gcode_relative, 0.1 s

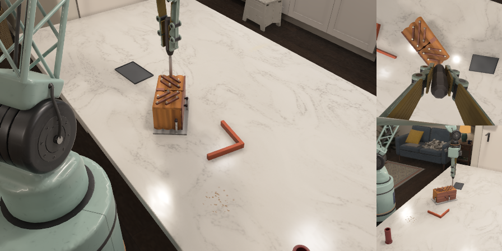R 664 -76 250, 3 0 -100, 53 85 2, 29. Base. Camera -384 -426 822, 73 20 -65, 26 -97 0

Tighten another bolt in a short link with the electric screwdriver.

G91 G1 X0.1 Y0.1 Z1.5 A0.0 B-0.2 C0.6 S0.2
